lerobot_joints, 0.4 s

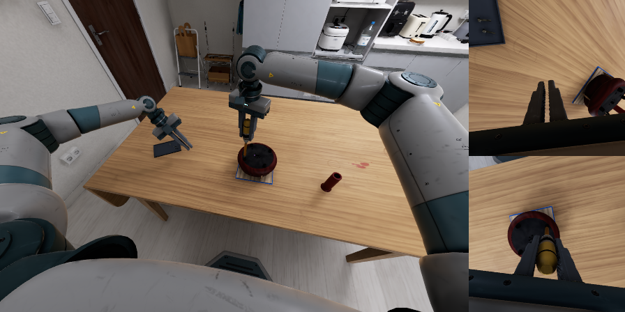R joints 92 8 -86 91 -89 94 -77, 580 61 1011, 1 0 -100, 35 94 0, 29. L joints 71 61 -87 85 -66 64 52, 608 352 849, 0 -54 -84, 61 -67 42, 8. Torso joints 720. Base. Camera 131 18 1439, 61 13 -78, 20 -98 0
{"right_j1.pos": 91.6, "right_j2.pos": 8.4, "right_j3.pos": -86.5, "right_j4.pos": 91.3, "right_j5.pos": -89.1, "right_j6.pos": 94.0, "right_j7.pos": -77.0, "right_grip.pos": 23, "left_j1.pos": 70.9, "left_j2.pos": 60.9, "left_j3.pos": -86.9, "left_j4.pos": 85.4, "left_j5.pos": -66.3, "left_j6.pos": 64.3, "left_j7.pos": 51.9, "left_grip.pos": 6, "t1.pos": 719.5, "forward.pos": 0.0, "left.pos": 0.0, "turn_left.pos": 0.0}

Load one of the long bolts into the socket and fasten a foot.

{"right_j1.pos": 91.6, "right_j2.pos": 8.4, "right_j3.pos": -86.4, "right_j4.pos": 91.3, "right_j5.pos": -89.1, "right_j6.pos": 94.0, "right_j7.pos": -77.0, "right_grip.pos": 15, "left_j1.pos": 78.1, "left_j2.pos": 57.0, "left_j3.pos": -94.9, "left_j4.pos": 80.8, "left_j5.pos": -79.3, "left_j6.pos": 67.8, "left_j7.pos": 98.1, "left_grip.pos": 7, "t1.pos": 719.9, "forward.pos": 0.1, "left.pos": 0.0, "turn_left.pos": 0.0}
